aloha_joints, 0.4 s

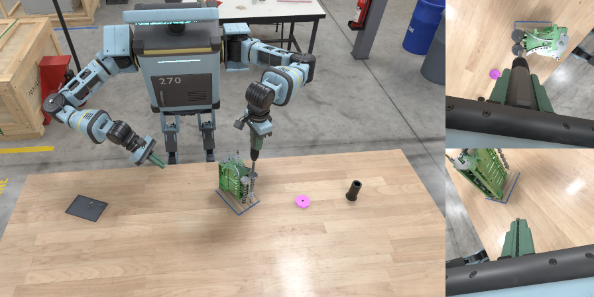R joints 74 51 -71 117 -102 45 -3, 456 -91 201, 24 70 -67, 90 -43 -12, 2. L joints 118 43 -87 89 -82 100 -24, 525 260 359, 0 0 -100, -94 -34 0, 31. Torso joints 475. Base. Camera 1338 77 1191, -69 6 -72, 9 100 0
[2.066, 0.753, -1.525, 1.545, -1.433, 1.752, -0.415, 0.28, 1.300, 0.896, -1.242, 2.043, -1.781, 0.790, -0.054, 0.02, 0.475, 0.000, 0.000, 0.000]

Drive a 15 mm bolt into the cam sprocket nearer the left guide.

[2.063, 0.753, -1.527, 1.544, -1.433, 1.751, -0.416, 0.00, 1.341, 0.760, -1.232, 1.968, -1.640, 0.811, -0.370, 0.00, 0.475, 0.000, 0.000, 0.000]
